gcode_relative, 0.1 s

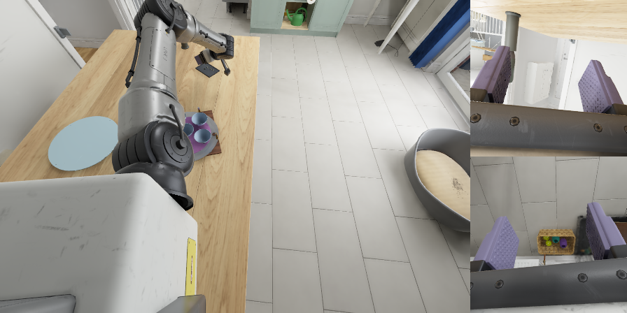R 316 -426 161, 0 17 -99, 100 -5 -1, 76. L 89 924 116, -56 62 -55, -74 -67 0, 76. Base. Camera 165 66 629, 4 49 -87, 100 -8 0

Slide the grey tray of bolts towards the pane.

T2 G91 G1 X0.5 Y0.0 Z-3.5 A0.0 B0.0 C0.0 S94.0
